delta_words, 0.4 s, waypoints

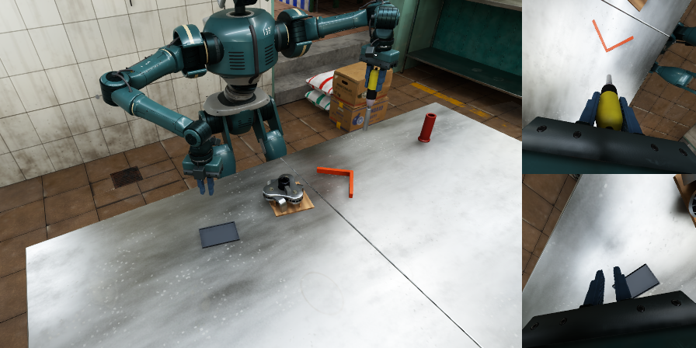R -191 713 832, 0 100 0, 98 0 -18, 17. L 356 487 1081, -1 100 0, -63 0 77, 33. Base. Camera 806, -2 62 79, 100 3 0

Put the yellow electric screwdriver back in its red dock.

R right 0 tipaway 0 L right 149 up 7 away 77 tipaway 0 close 33
